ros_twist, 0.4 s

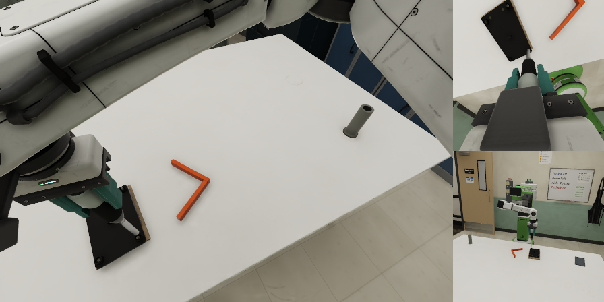R 714 289 206, 0 0 -100, -13 -99 0, 37. Base. Head -25 52. Camera 510 163 506, 56 -26 -79, -42 -91 0

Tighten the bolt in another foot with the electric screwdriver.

twist: {linear: {x: -0.015, y: 0.004, z: -0.014}, angular: {x: 0.00, y: 0.00, z: 0.00}}
gripper: {position: 0.000}
cmd_vel: {linear: {x: 0.000, y: 0.000}, angular: {z: 0.000}}
head: {pan: 0.00, tilt: 0.00}
